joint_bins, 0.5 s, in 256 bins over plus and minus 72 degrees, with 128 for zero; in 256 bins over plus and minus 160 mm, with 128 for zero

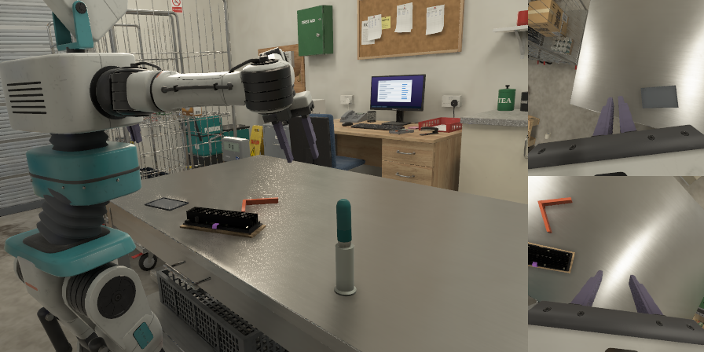R joints 84 83 -75 120 -101 88 21, 433 -411 249, 30 -10 -95, 23 -96 18, 62. L joints 96 69 -89 118 -107 93 50, 471 369 252, 31 23 -92, 8 -97 -21, 12. Torso joints 384. Base. Camera -490 -983 472, 77 59 -25, 59 -80 -6

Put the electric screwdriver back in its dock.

131 105 122 124 114 140 172 124 126 128 129 128 127 128 128 23 131 128 128 128
